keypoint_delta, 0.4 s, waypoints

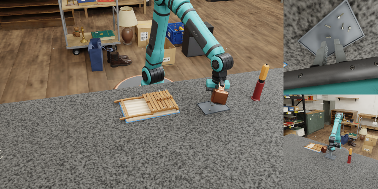R 386 816 1070, -1 100 -7, 99 0 -12, 18. Base. Camera 855, 0 58 81, 100 0 0

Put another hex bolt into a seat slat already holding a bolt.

R513495510484496501470496465 B500500500
